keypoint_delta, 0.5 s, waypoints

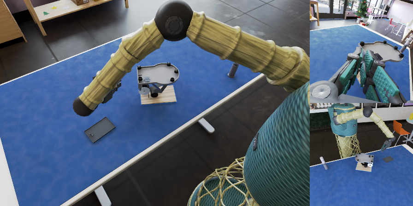R -186 715 685, 43 28 86, 89 0 -45, 8. Base. Camera 981, 0 79 61, 100 0 0

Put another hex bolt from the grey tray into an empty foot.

R567528559523424499509424505 B500500500
